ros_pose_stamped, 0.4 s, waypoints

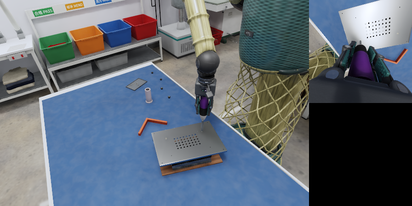R 580 223 239, 0 0 -100, 80 -60 0, 34. Base. Camera 971 819 831, -21 -76 -61, -94 33 -9
pose: {position: {x: 0.5797, y: 0.2227, z: 0.2388}, orientation: {x: 0.894, y: 0.447, z: 0.003, w: 0.000}}
gripper: {position: 0.0344}
base: {forward: 0.0000, left: 0.0000, turn_left: 0.000}

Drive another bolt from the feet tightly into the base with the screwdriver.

pose: {position: {x: 0.5800, y: 0.2227, z: 0.2353}, orientation: {x: 0.894, y: 0.447, z: 0.003, w: 0.000}}
gripper: {position: 0.0247}
